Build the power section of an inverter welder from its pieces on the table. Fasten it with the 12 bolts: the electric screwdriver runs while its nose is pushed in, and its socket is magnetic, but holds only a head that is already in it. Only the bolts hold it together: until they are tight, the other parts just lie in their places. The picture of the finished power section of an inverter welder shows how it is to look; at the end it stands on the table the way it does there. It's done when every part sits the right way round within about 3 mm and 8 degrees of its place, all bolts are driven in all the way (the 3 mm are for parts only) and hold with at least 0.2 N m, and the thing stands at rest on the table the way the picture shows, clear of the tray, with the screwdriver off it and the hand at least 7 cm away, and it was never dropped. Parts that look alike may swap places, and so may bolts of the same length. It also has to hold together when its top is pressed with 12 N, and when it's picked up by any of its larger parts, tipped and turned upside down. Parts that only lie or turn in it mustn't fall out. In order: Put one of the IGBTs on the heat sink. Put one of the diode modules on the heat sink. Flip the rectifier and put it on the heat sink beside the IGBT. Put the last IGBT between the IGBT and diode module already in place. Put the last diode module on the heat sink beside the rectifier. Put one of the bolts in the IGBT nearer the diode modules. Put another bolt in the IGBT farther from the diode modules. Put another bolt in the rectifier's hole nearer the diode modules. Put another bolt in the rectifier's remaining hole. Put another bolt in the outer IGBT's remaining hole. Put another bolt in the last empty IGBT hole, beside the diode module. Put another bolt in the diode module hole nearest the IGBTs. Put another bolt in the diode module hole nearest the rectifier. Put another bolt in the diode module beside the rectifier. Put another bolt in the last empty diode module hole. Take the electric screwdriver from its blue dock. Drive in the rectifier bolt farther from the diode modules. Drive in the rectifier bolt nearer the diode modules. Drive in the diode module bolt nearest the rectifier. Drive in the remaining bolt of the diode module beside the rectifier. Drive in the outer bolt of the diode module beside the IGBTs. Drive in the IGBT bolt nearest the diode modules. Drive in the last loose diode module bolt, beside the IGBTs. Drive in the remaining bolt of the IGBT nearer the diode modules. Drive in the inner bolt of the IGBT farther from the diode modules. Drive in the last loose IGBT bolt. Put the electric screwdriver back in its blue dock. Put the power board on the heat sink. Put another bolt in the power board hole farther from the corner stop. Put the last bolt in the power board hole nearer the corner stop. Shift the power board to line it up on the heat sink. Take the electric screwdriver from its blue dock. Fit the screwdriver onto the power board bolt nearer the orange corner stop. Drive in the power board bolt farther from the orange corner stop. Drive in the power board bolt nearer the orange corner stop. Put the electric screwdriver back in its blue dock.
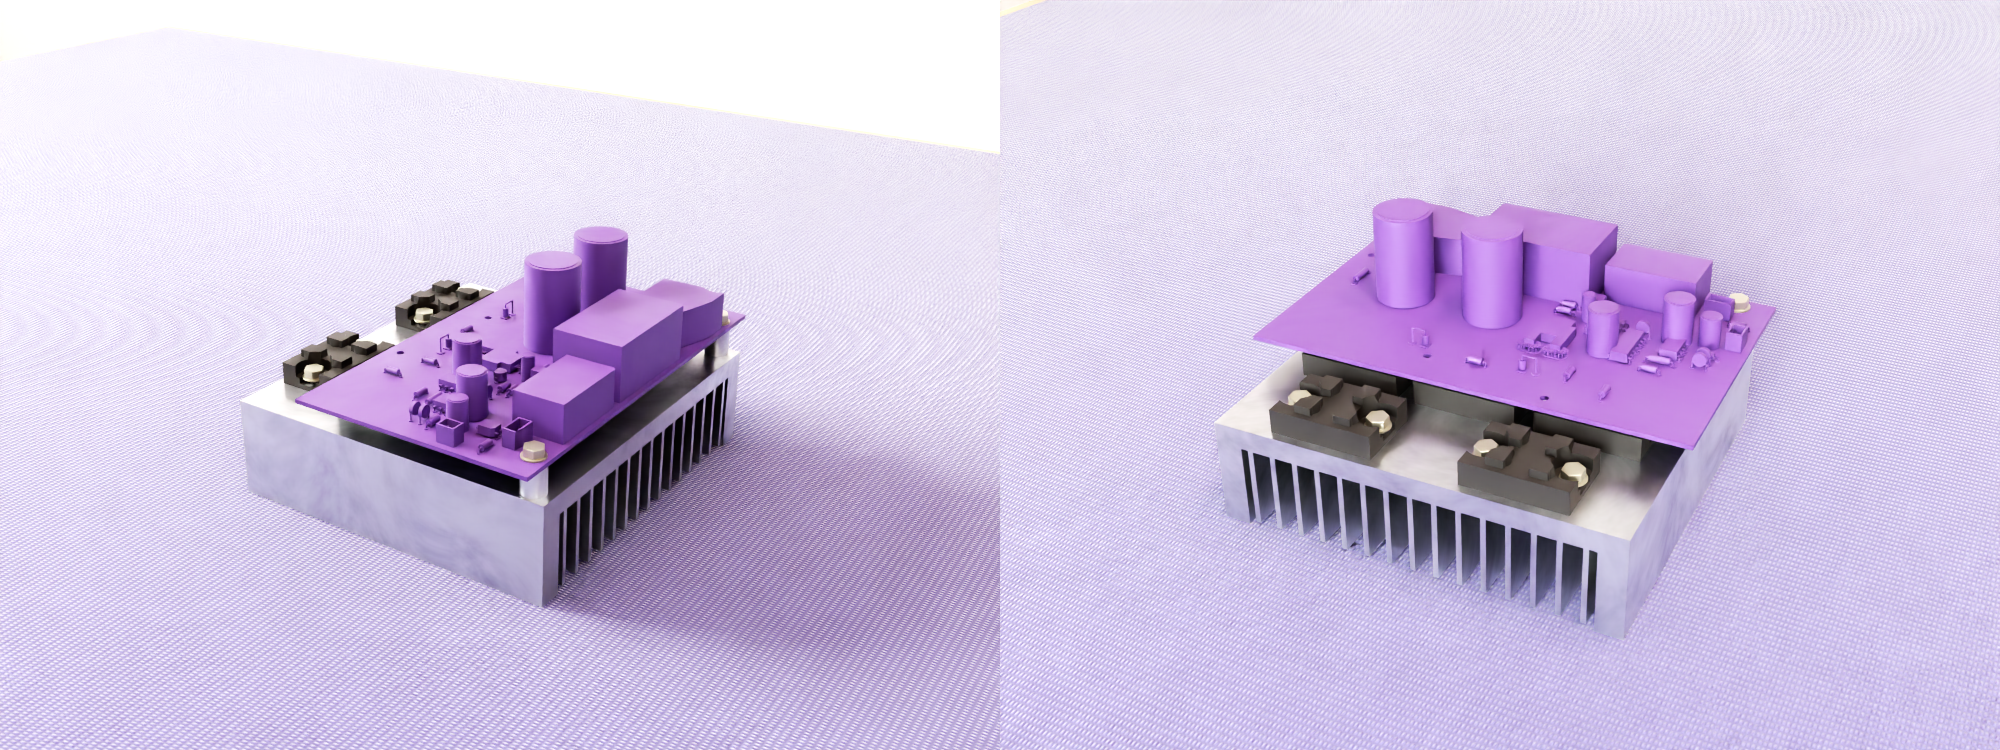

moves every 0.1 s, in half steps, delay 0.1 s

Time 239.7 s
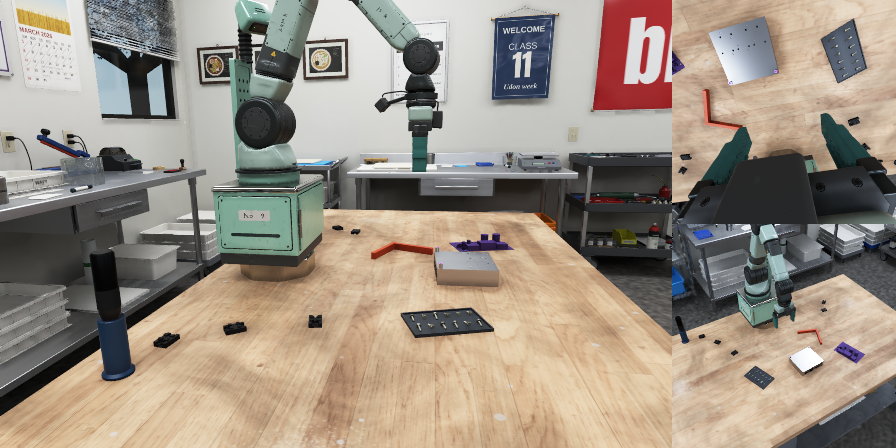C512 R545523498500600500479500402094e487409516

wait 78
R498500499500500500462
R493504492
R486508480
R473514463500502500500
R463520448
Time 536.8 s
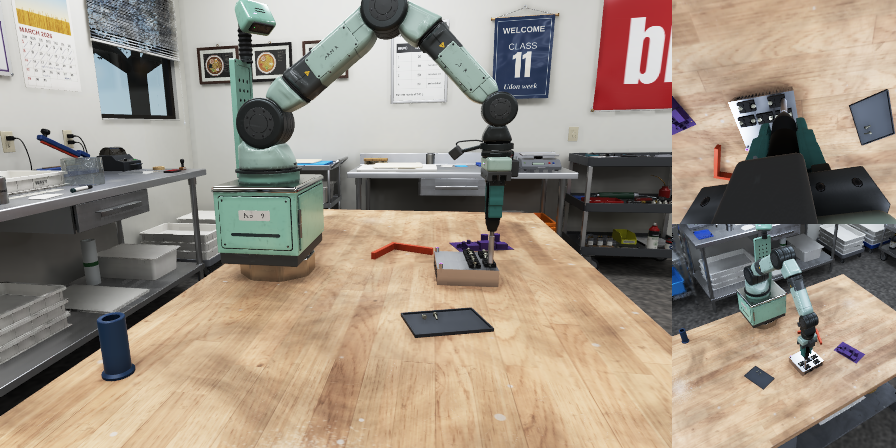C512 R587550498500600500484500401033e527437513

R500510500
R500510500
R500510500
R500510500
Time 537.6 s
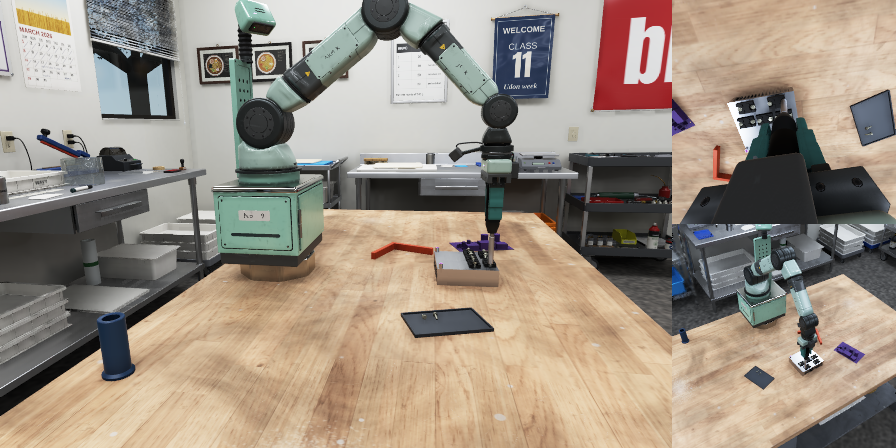C512 R587551498500600500484500401033e528438513

hold
hold
R497512501
hold
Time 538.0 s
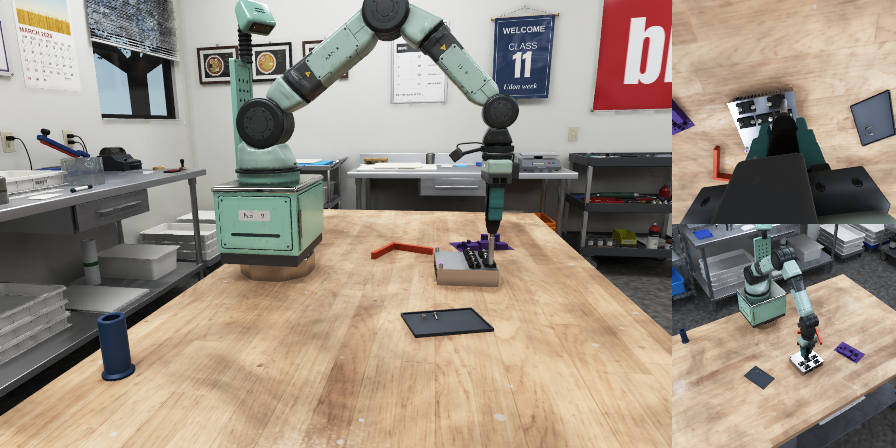C512 R587551498500600500484500401033e528438513

R498512499
R500512500
hold
R499514502
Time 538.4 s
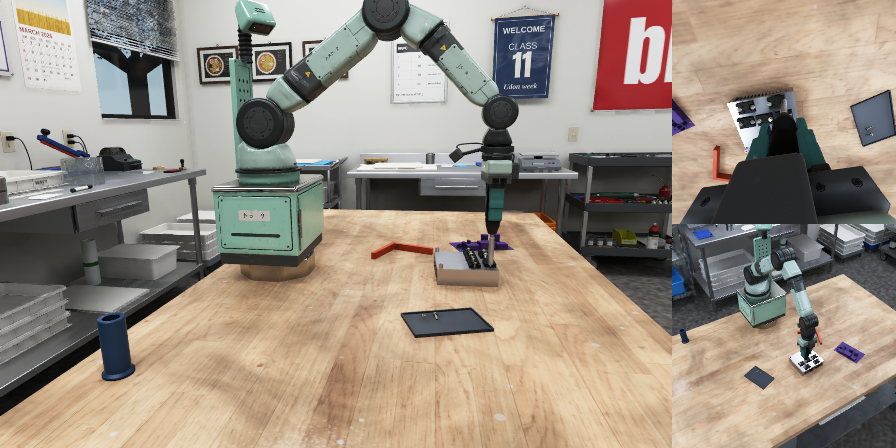C512 R587551498500600500484500401033e528439512

hold
hold
R498512499
hold
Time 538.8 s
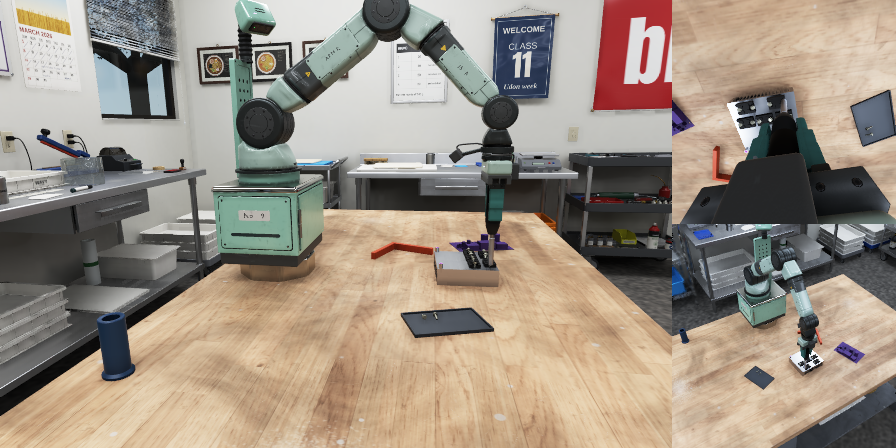C512 R587552498500600500484500401033e528439513

hold
hold
hold
hold
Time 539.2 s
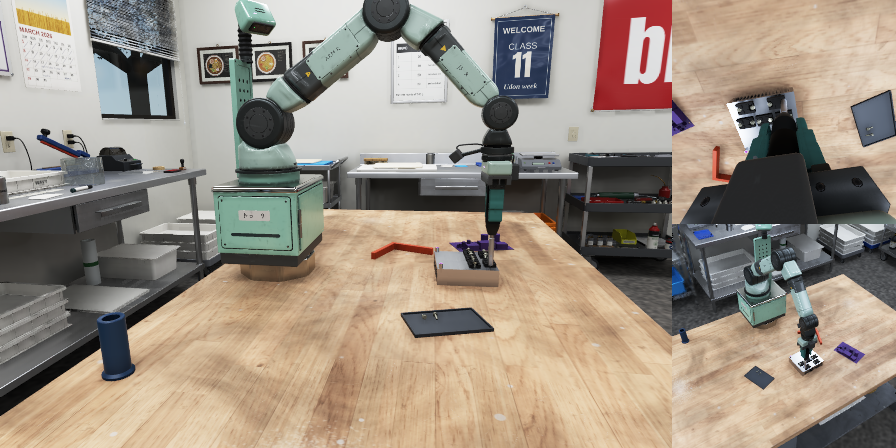C512 R587552498500600500484500401033e528439512

hold
hold
R499512502
hold
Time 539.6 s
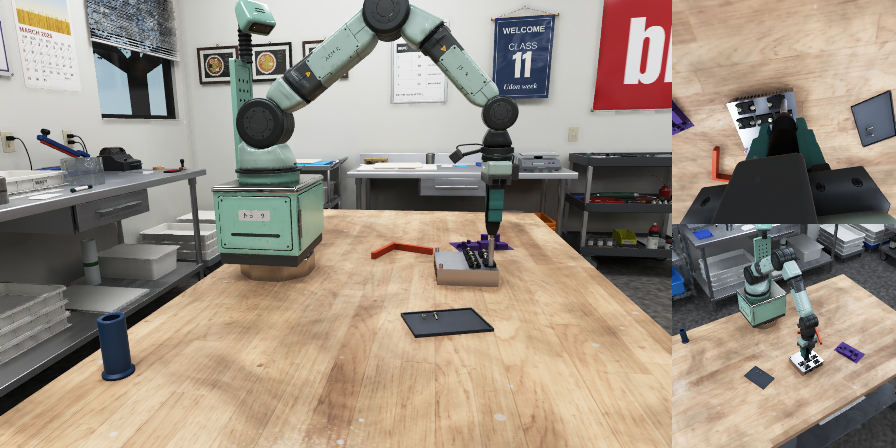C512 R587552498500600500484500401033e528439512

R497514501
hold
hold
hold
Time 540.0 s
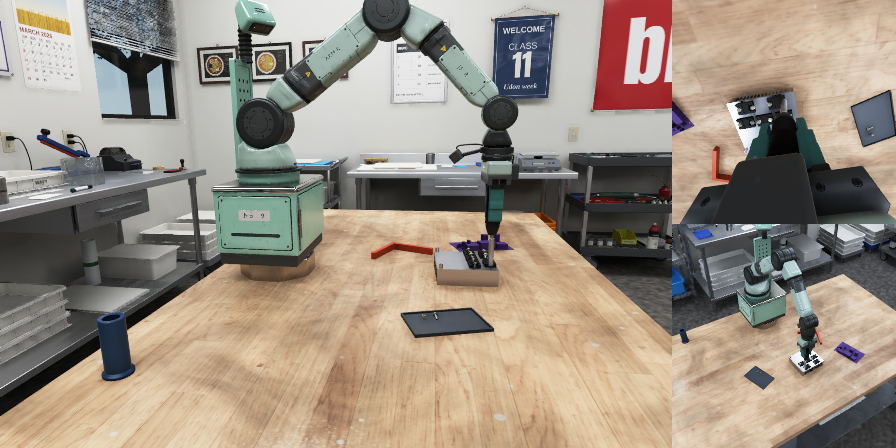C512 R587552498500600500484500401033e528439512

hold
hold
hold
Re503506490
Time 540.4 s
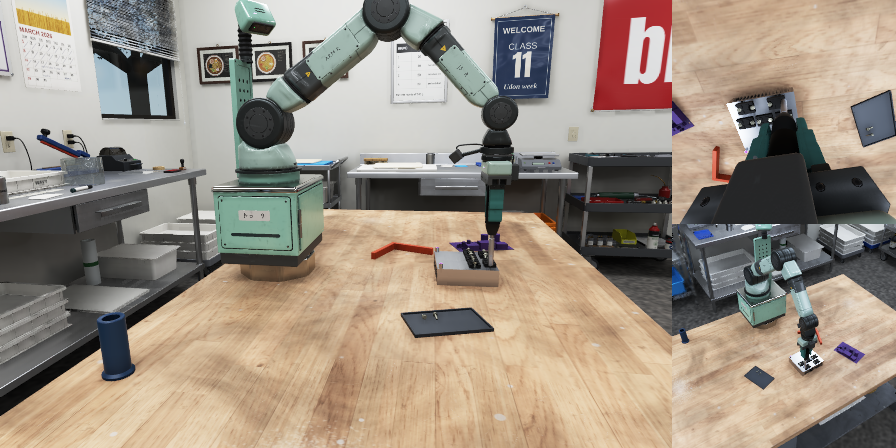C512 R587552498500600500484500401033e528439512

hold
hold
hold
hold
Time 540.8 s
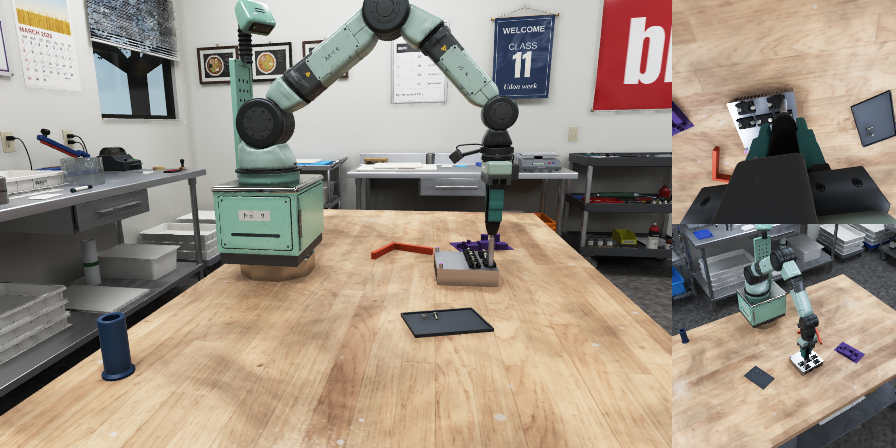C512 R587552498500600500484500401033e528439511

hold
hold
hold
hold
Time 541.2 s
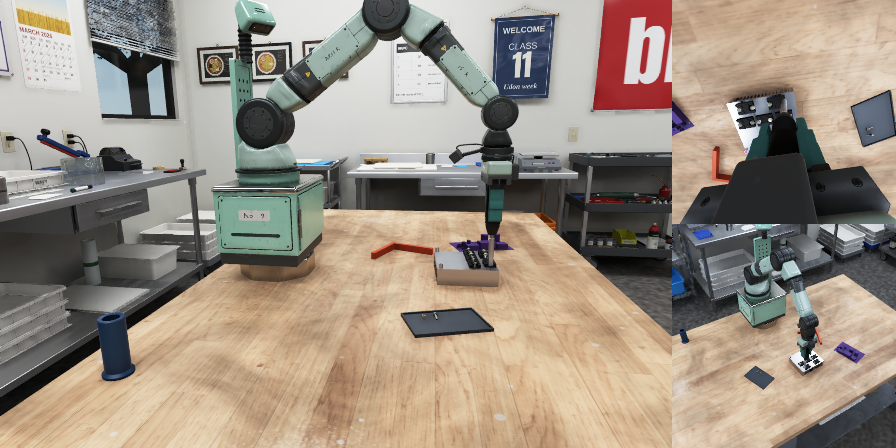C512 R587552498500600500484500401033e528439511

hold
hold
hold
hold
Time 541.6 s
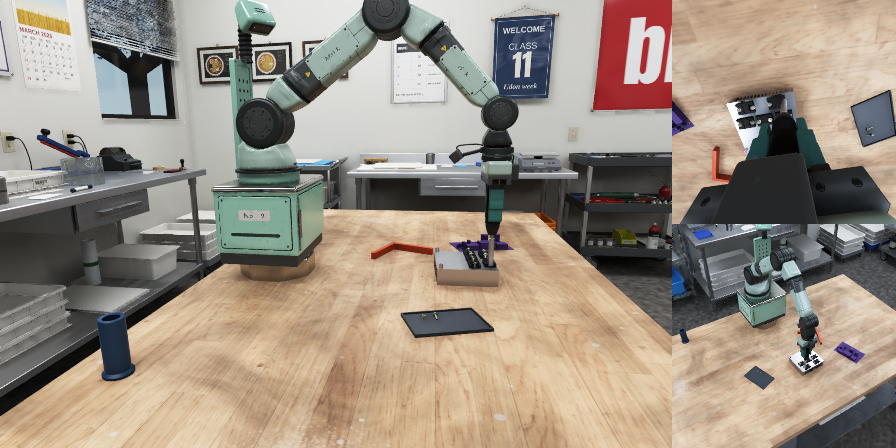C512 R587552498500600500484500401033e528439511

R500512500
R500508500
R500500500
R499488502
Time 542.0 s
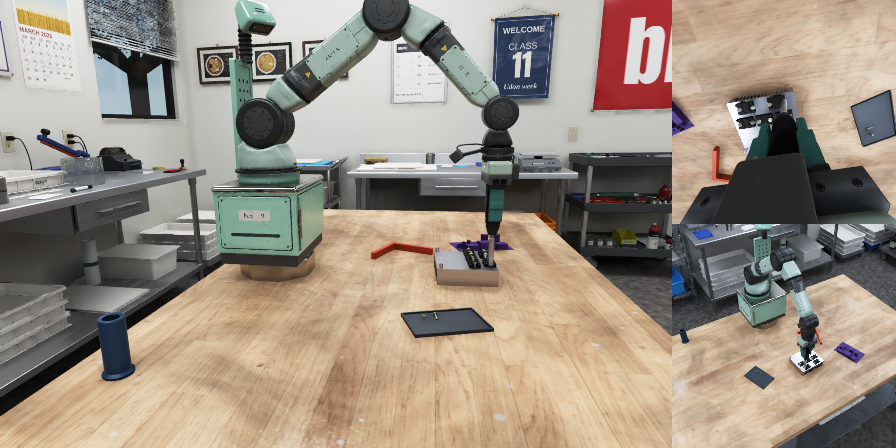C512 R587552498500600500484500401033e528439511

R500482504
R503478515
R506476526
R506488534
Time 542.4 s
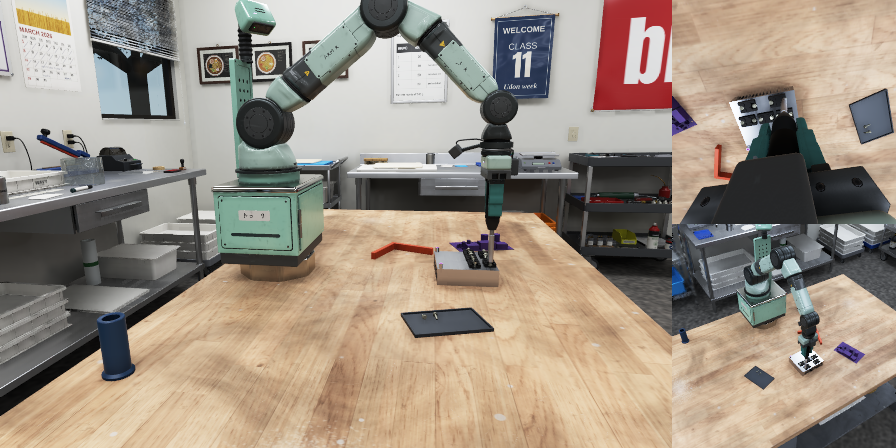C512 R587549500500600499484499401033e527437513

R505498528
R501502522
R500504512
R500504504
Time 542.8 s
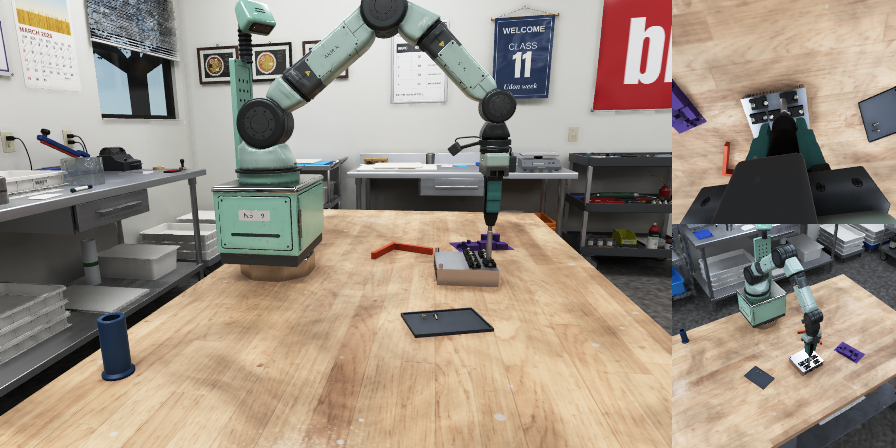C512 R588548505500600500484500401033e527437515

R502504501
R500504500
R500508500
R500512500
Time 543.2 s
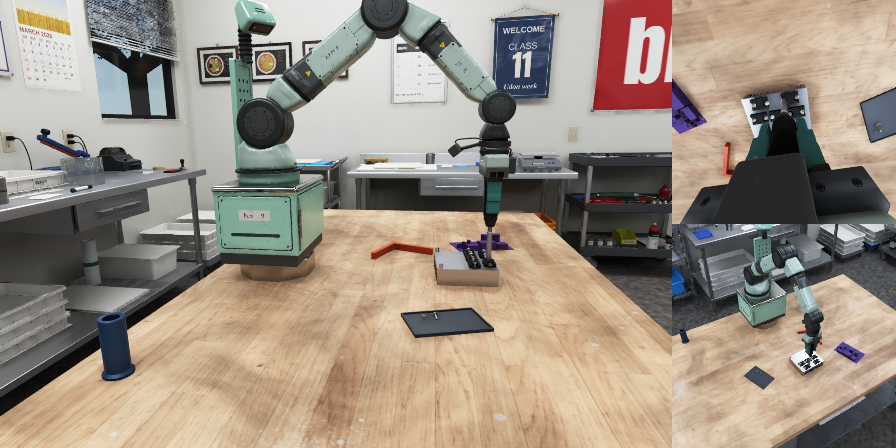C512 R588549506500600500484500401033e527437516

R500512500
R500512500
R498510499
hold
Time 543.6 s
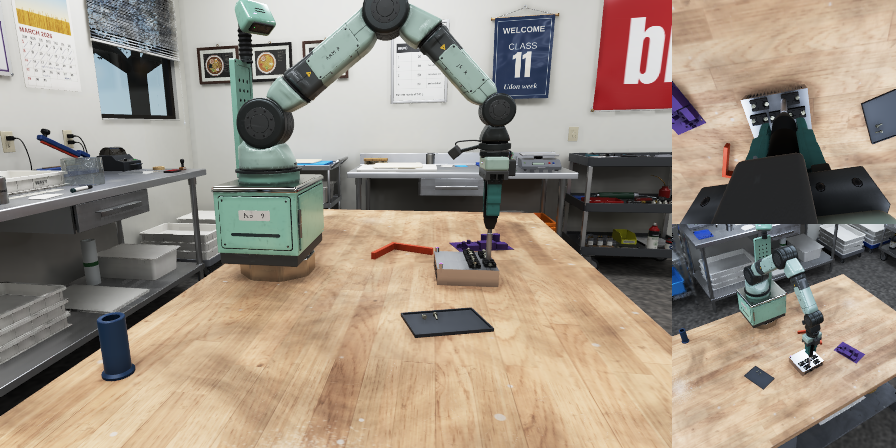C512 R588550506500600500484500401033e528438515

hold
hold
hold
hold
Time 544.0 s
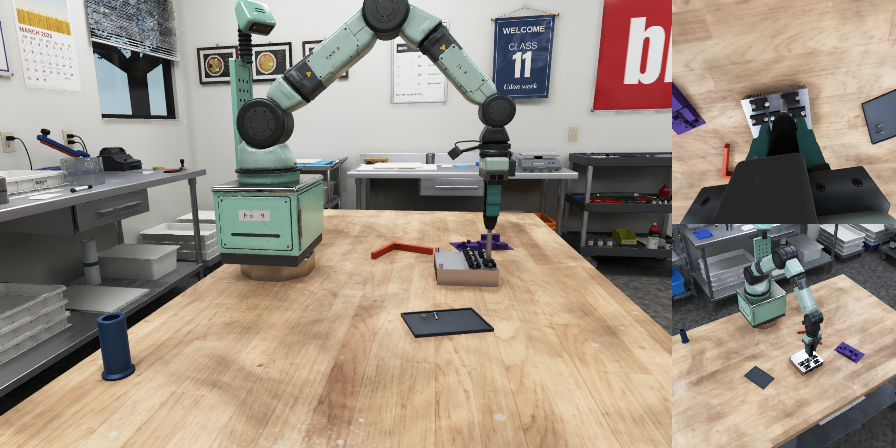C512 R588550506500600500484500401033e528438515

hold
R500508500
R500510500
R500512500
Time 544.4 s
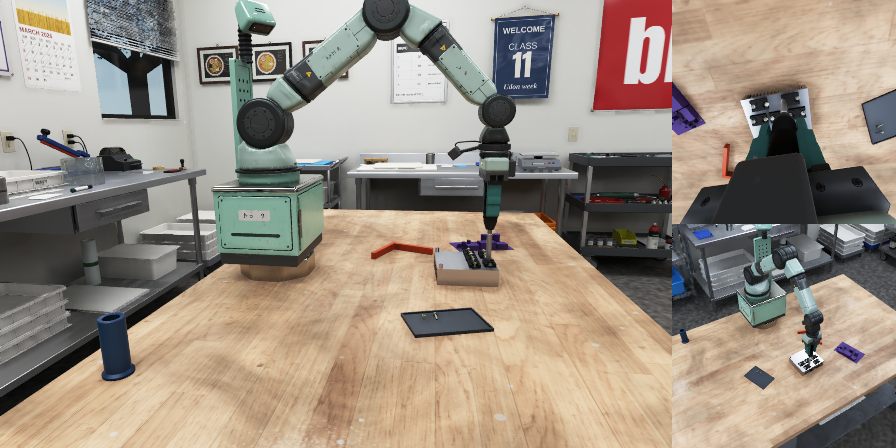C512 R588551506500600500484500401033e528438515

hold
R498510499
R498512499
hold
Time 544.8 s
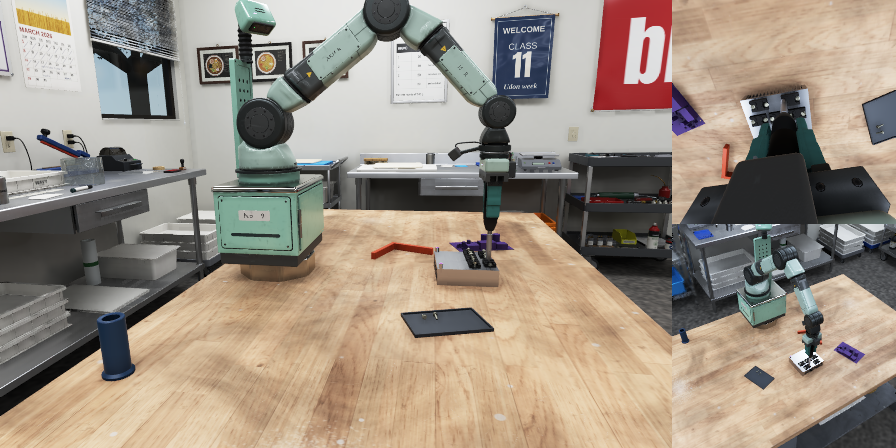C512 R588551506500600500484500401033e528438515

R498512499
hold
R498512499
R498514499
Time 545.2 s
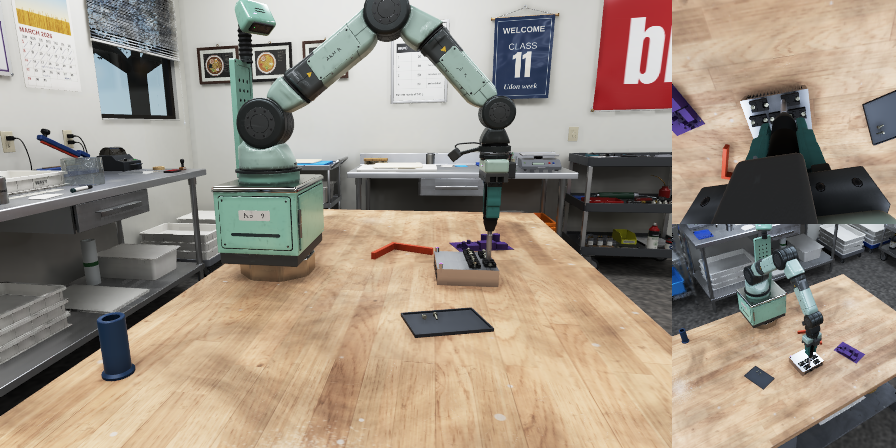C512 R588552506500600500484500401033e528438515

hold
hold
hold
hold
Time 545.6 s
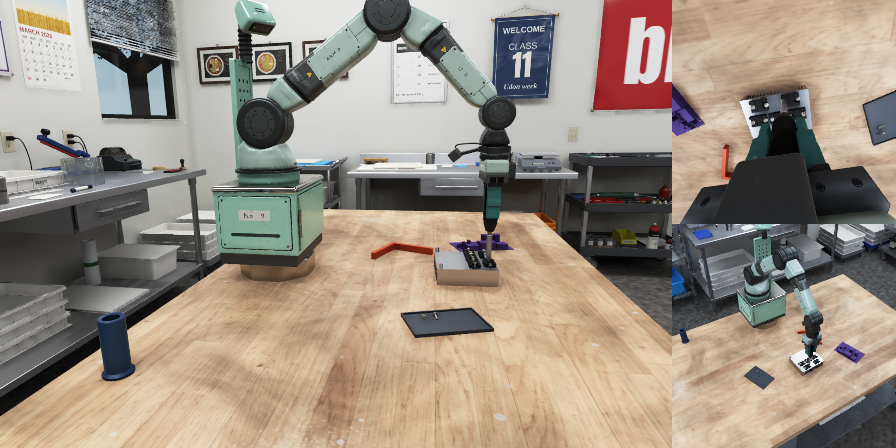C512 R588552506500600500484500401033e528439515

hold
R498514499
hold
hold
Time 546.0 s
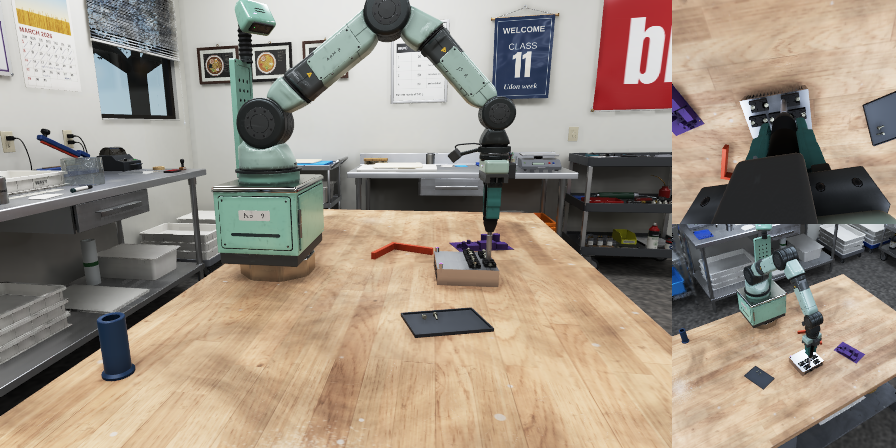C512 R588552506500600500485500401033e528439515

hold
hold
hold
hold
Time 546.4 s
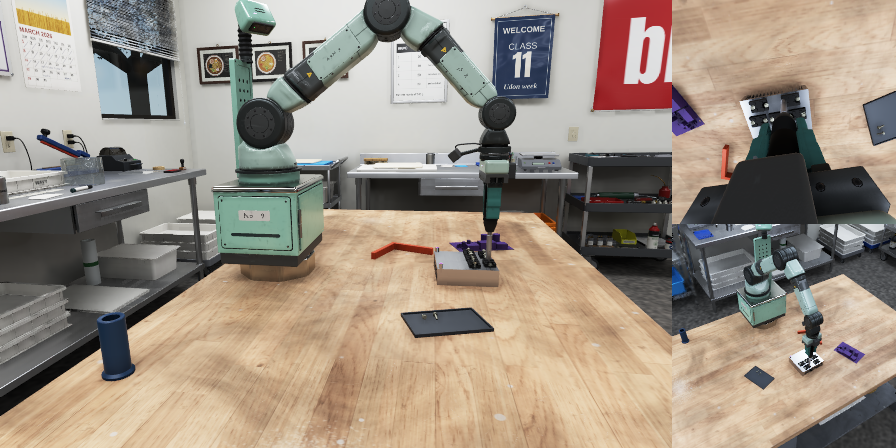C512 R588552506500600500484500401033e528439515

hold
hold
hold
hold
hold
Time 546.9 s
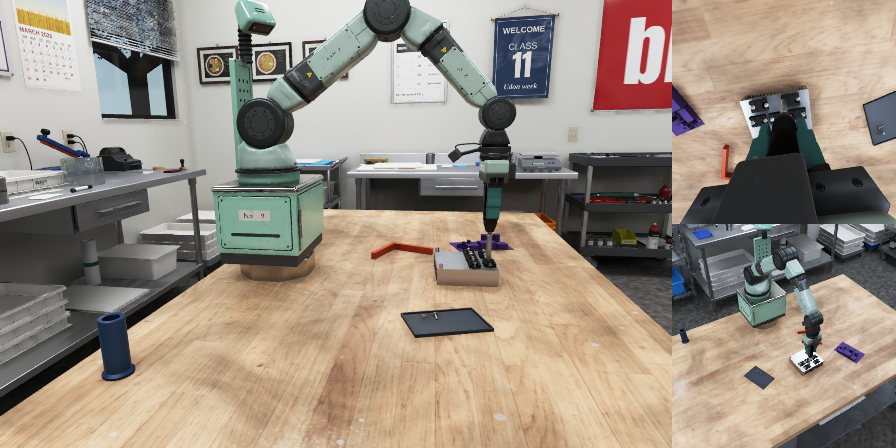C512 R588552506500600500484500401033e528439515

hold
hold
hold
hold
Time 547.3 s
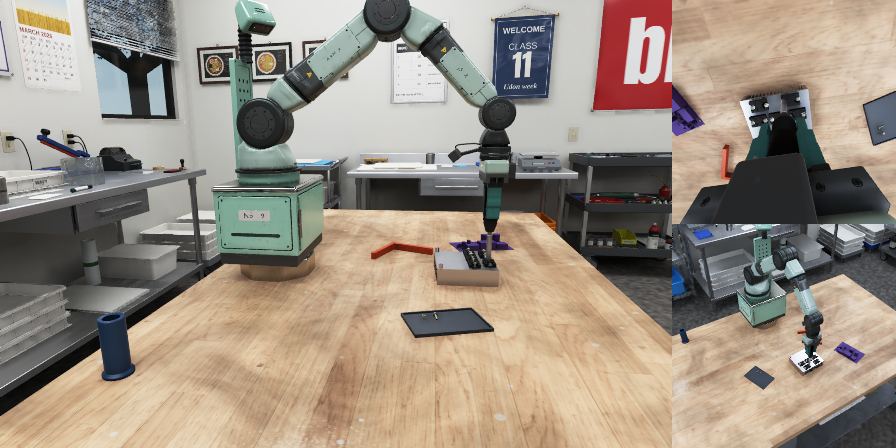C512 R588552506500600500484500401033e528439515

hold
hold
hold
hold
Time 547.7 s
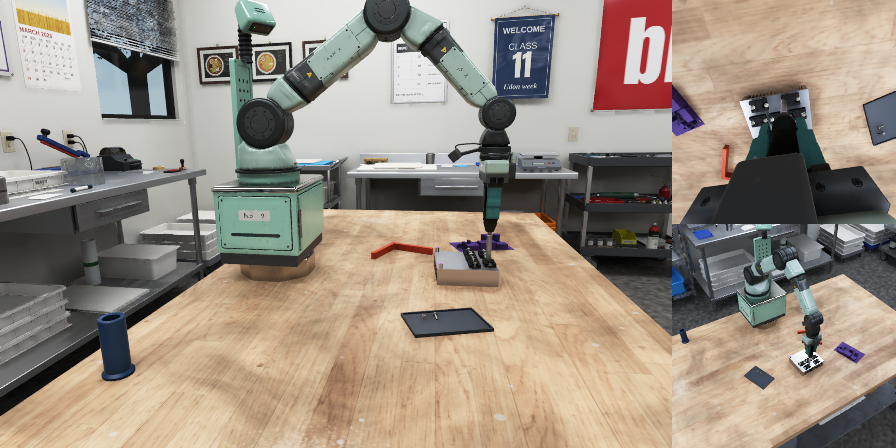C512 R588552506500600500484500401033e528439515

hold
hold
hold
hold
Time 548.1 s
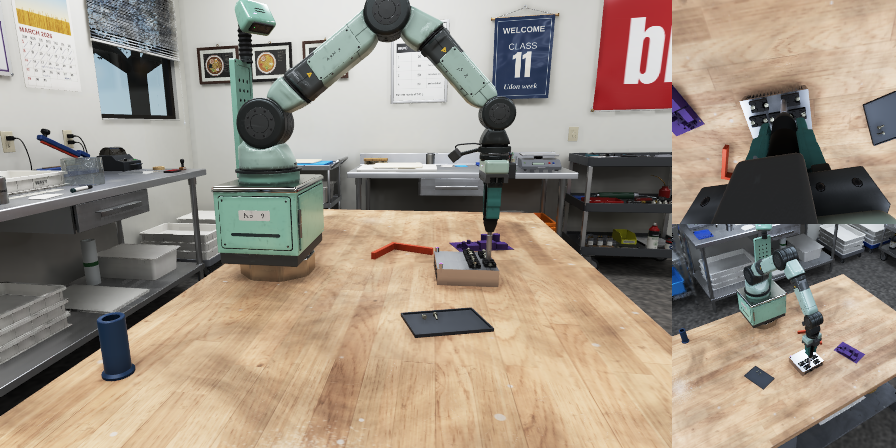C512 R588552506500600500484500401033e528439515

hold
R498510499
R498504499
R498494499
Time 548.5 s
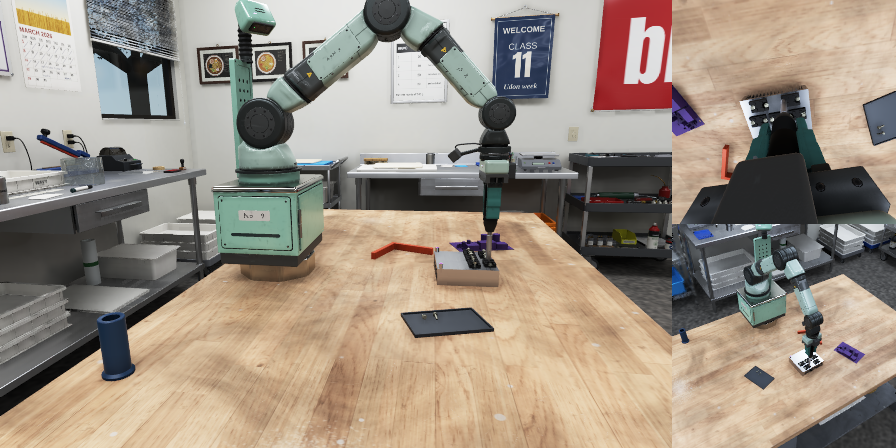C512 R588552506500600500484500401033e528439515

R499484502
R500480512
R502474524
R504482533
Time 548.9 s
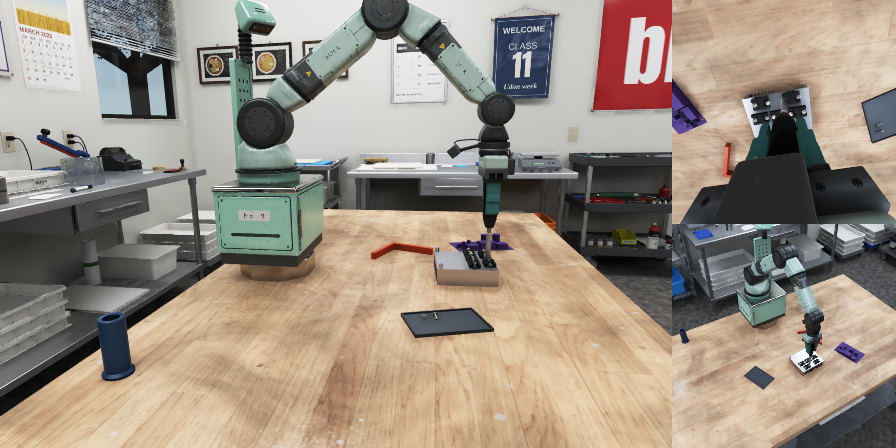C512 R588549507500600500484500401033e527437516

R503494534
R504502530
R502504520
R502504508
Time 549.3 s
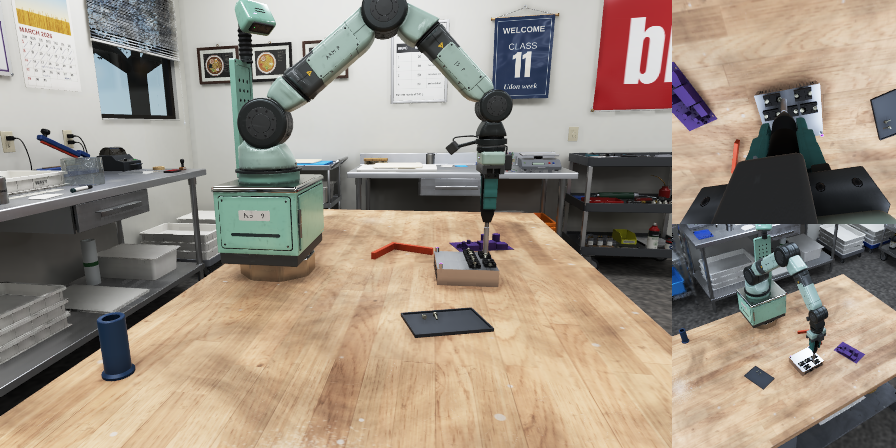C512 R589548513500600500484500401033e527436520

R501506503
R500506500
R500506500
R502508501
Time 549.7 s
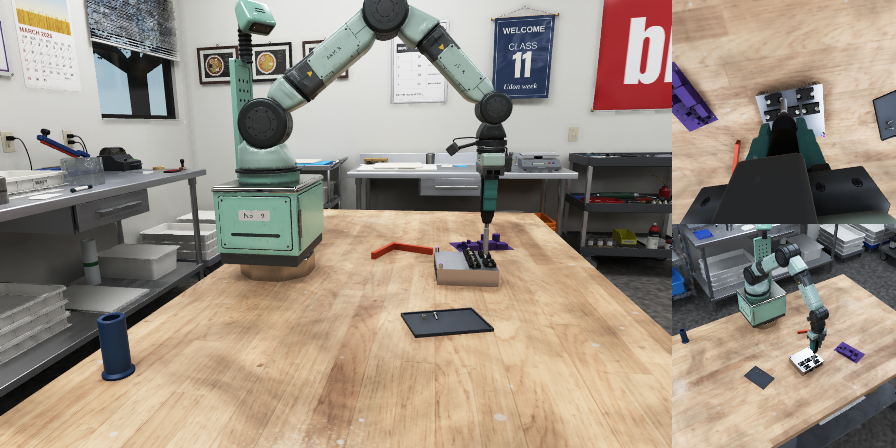C512 R589549514500600500484500401033e527437520

R501506503
R500504504
R501504505
R501506505
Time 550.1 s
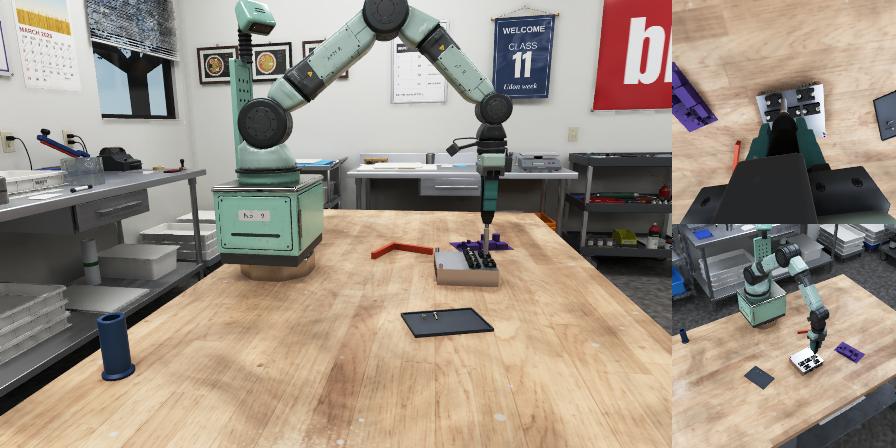C512 R589549514500600500484500401033e528437521

R501506505
R500508504
R501510503
R499512502
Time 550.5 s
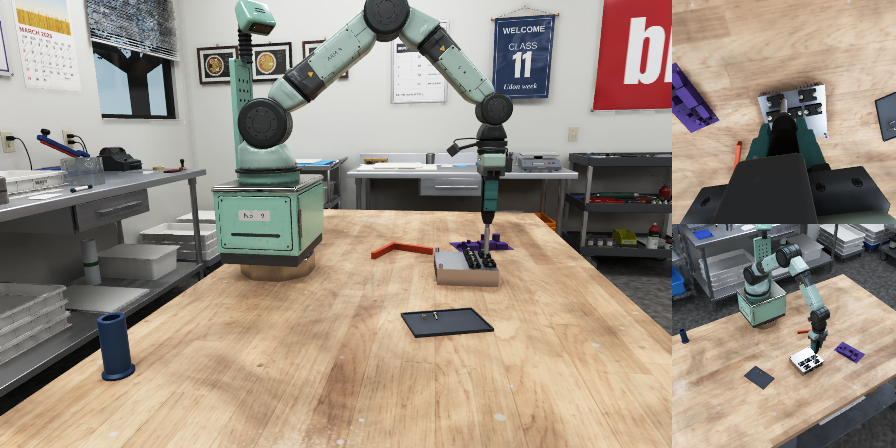C512 R590549515500600500484500401033e528438521

R499512502
hold
R499510502
hold
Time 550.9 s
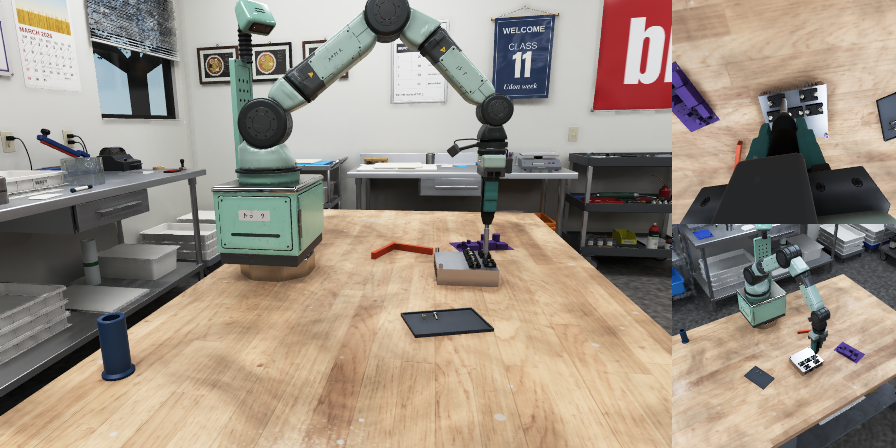C512 R590550515500600500484500401033e528438521

hold
hold
hold
hold
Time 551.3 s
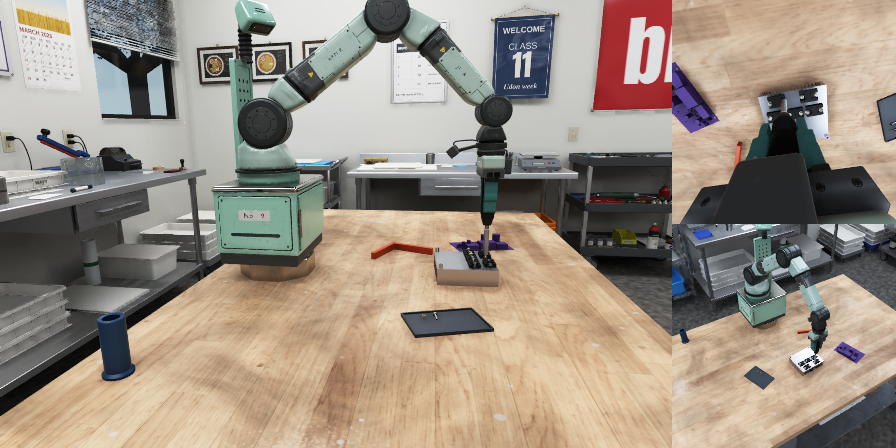C512 R590550516500600500484500401033e528438521

R498508499
R498512499
hold
R498512499
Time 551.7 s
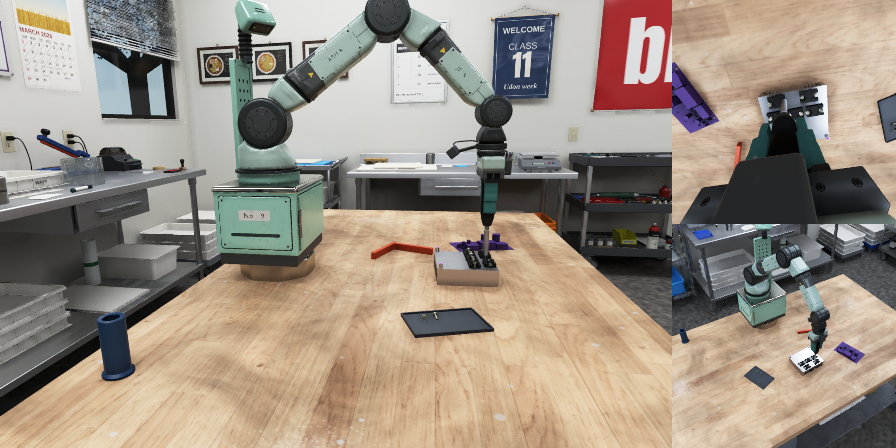C512 R590551516500600500484500401033e528438521

hold
R498512499
R498512499
R498512499
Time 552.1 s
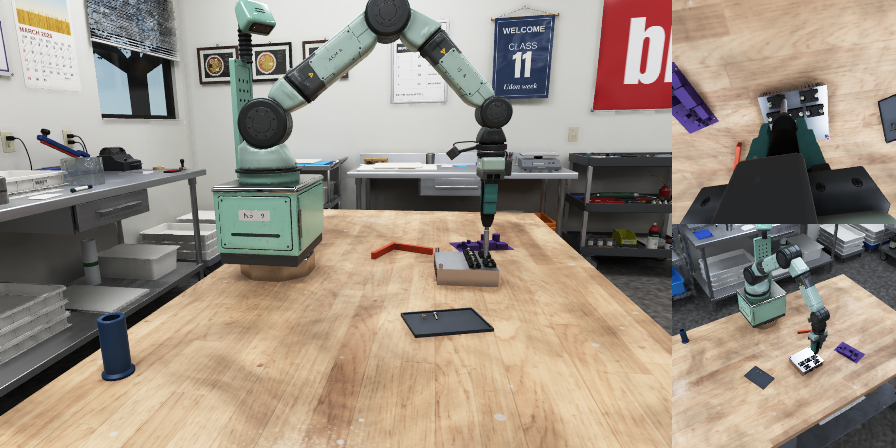C512 R590551516500600500484500401033e529439521

R498512499
R498514499
hold
hold
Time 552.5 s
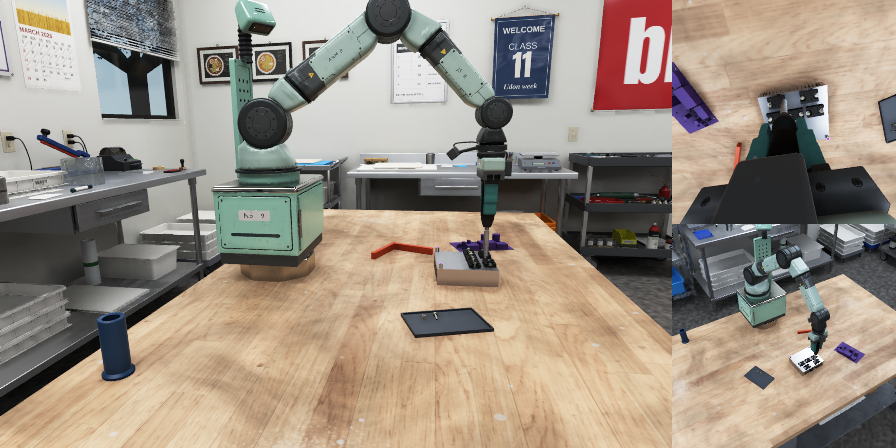C512 R590551516500600500484500401033e529439521

hold
hold
R498514499
hold
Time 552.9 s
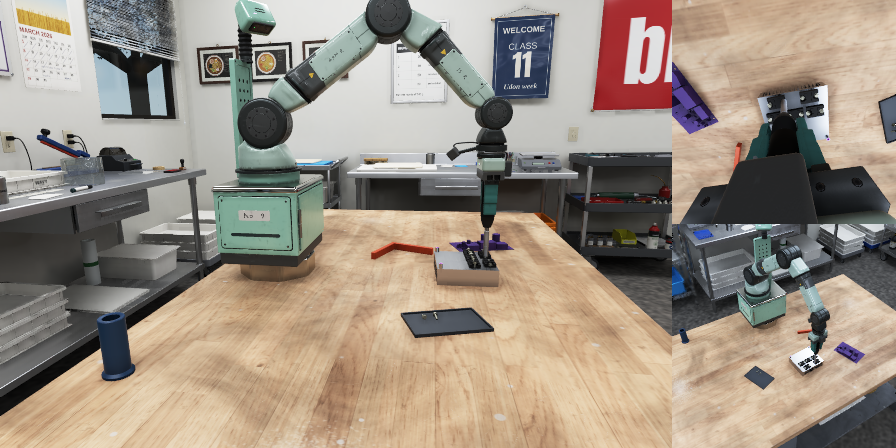C512 R590552516500600500484500401033e529439521

hold
hold
hold
hold
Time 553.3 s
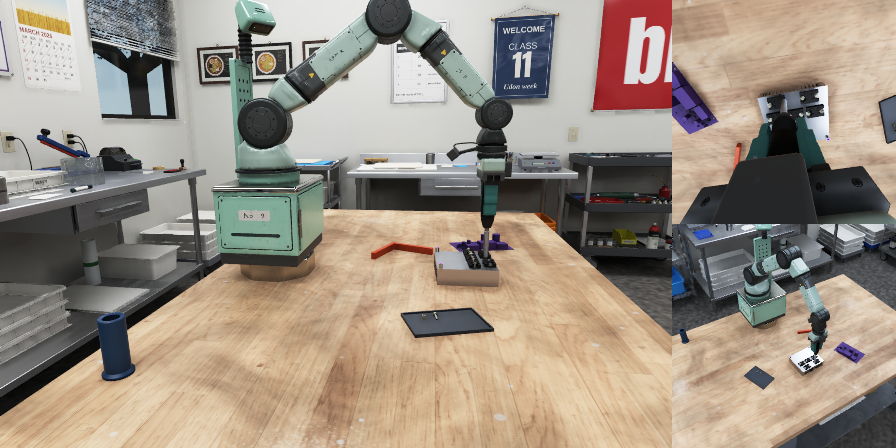C512 R590552516500600500484500401033e529439521

R498514499
hold
hold
hold
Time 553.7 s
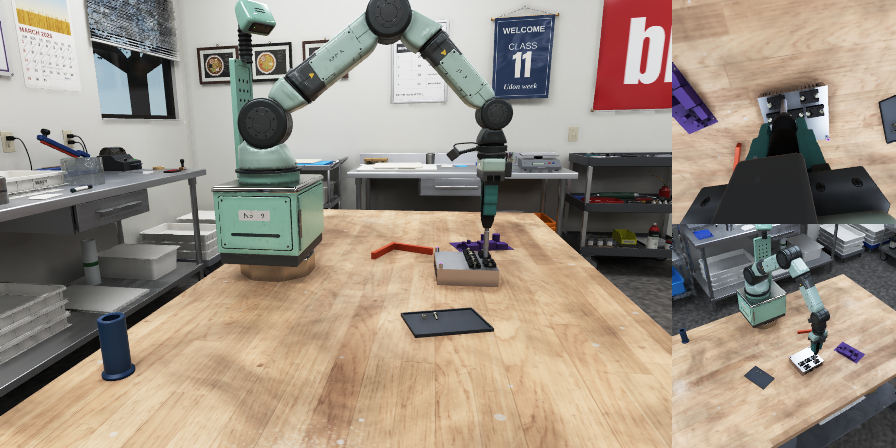C512 R590552516500600500484500401033e529439521

hold
hold
hold
hold
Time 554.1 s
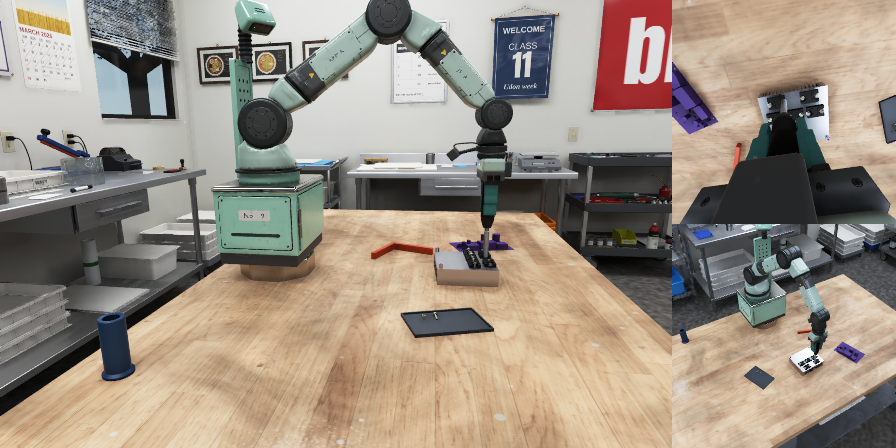C512 R590552516500600500484500401033e529439521

Re505506491
hold
hold
hold
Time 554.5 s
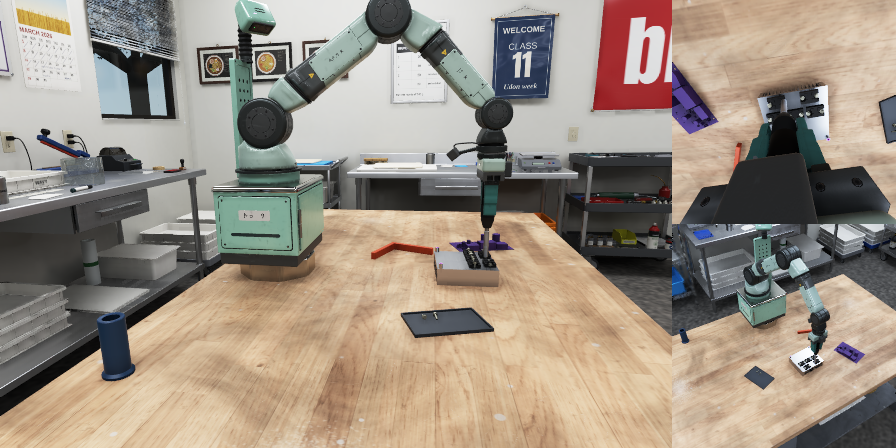C512 R590552516500600500484500401033e529439520

hold
hold
hold
hold
hold
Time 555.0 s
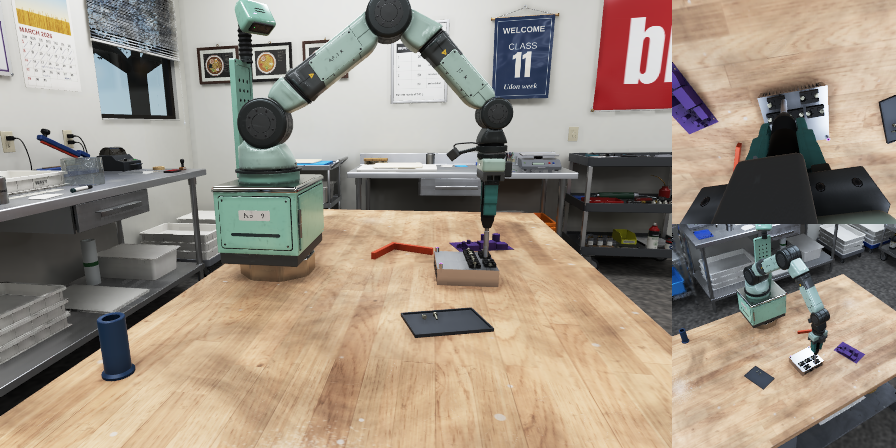C512 R590552516500600500484500401033e529439520

hold
hold
hold
hold
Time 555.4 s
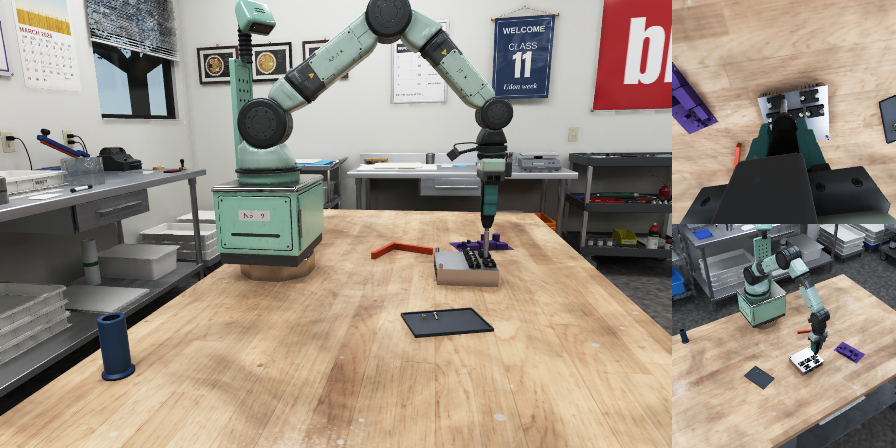C512 R590552516500600500484500401033e529439520

R498510499
R497504501
R499494502
R499484502
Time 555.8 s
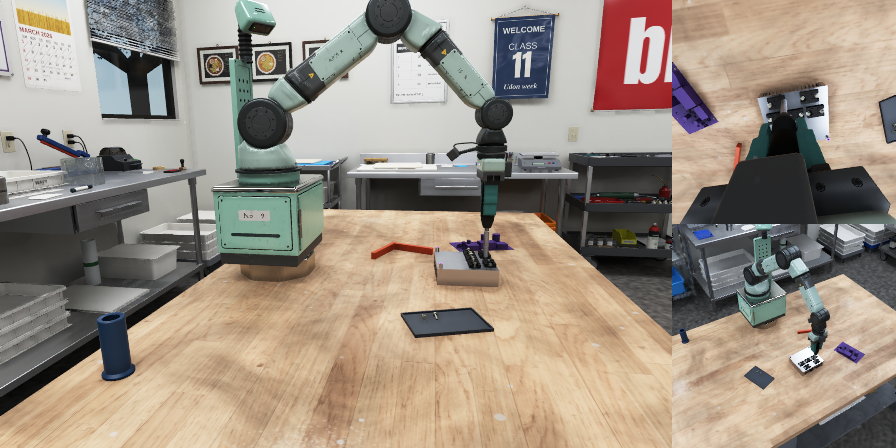C512 R590552516500600500484500401033e529439520

R499480509
R501476519
R501482531
R499492534
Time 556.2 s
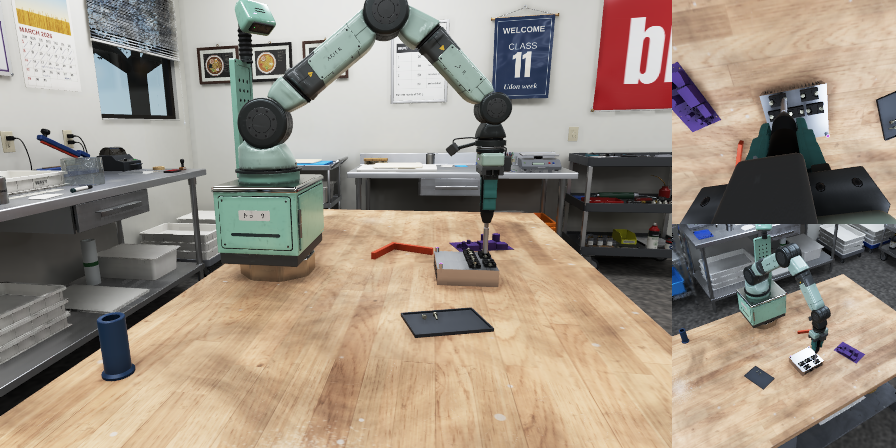C512 R590548517500600500484500401033e527437521

R499500530
R501502519
R500504507
R500506504
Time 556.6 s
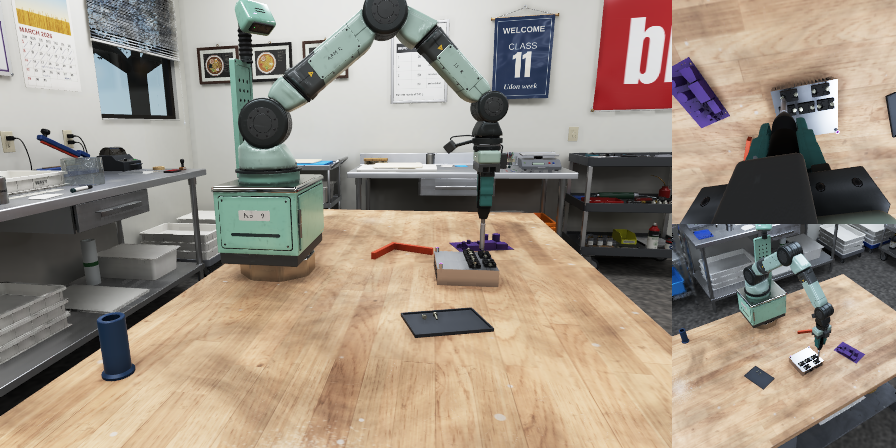C512 R590548523500600500484500401033e527437524

R499506502
R499506502
R500506500
R501506498
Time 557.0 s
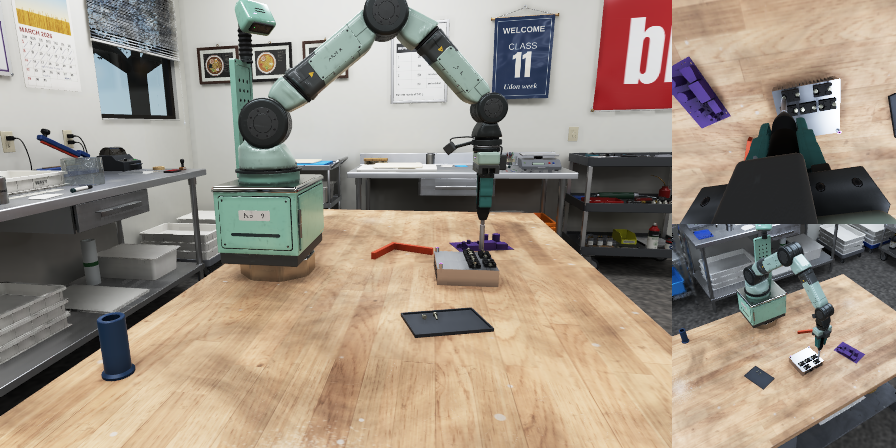C512 R590549524500600500484500401033e528437524

R503504495
R505504496
R505504496
R505504496
